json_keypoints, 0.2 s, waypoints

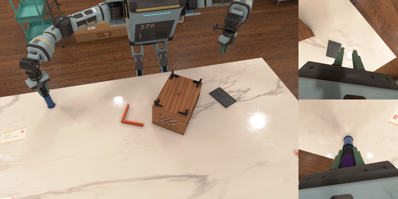R 441 -732 123, 1 0 -100, 56 -83 1, 30. L 439 350 237, 0 0 -100, -48 88 0, 26. Base. Camera 1421 -304 1082, -63 13 -76, 20 98 -1
{"right": {"points": [440.6, -731.4, 243.2, 427.2, -710.9, 123.1, 455.3, -752.6, 123.3]}, "left": {"points": [439.5, 350.1, 356.7, 428.4, 370.2, 236.6, 450.5, 329.8, 236.7]}, "base": [0.0, 0.0, 0.000]}

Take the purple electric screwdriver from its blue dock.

{"right": {"points": [440.7, -732.3, 239.2, 435.3, -724.2, 119.1, 446.7, -741.0, 119.2]}, "left": {"points": [440.0, 349.2, 357.1, 428.9, 369.4, 237.1, 451.0, 329.0, 237.1]}, "base": [0.0, -0.1, 0.000]}
